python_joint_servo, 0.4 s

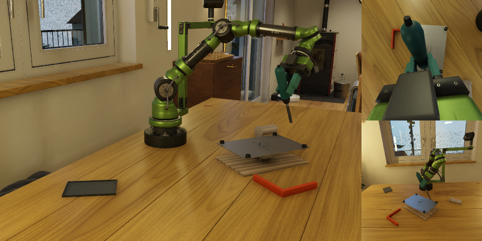R joints -33 41 -39 62 -49 120 70, 457 0 1008, -22 -53 -82, -92 38 1, 30. Camera 716 -1305 1244, -43 87 -26, 90 45 1
arm.servo_j([-0.585, 0.724, -0.685, 1.087, -0.849, 2.100, 1.225])
arm.gripper.move(0.030)

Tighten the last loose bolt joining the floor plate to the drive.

arm.servo_j([-0.603, 0.857, -0.793, 1.042, -1.091, 2.293, 1.106])
arm.gripper.move(0.001)
